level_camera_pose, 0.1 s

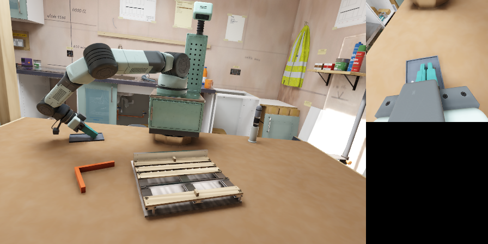R -385 378 953, 69 64 34, 44 0 -90, 6. Camera 1160, 3 27 96, 99 -11 0
R404594488569564534544500410006

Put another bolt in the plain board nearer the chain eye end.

R405591487565566537550500413000
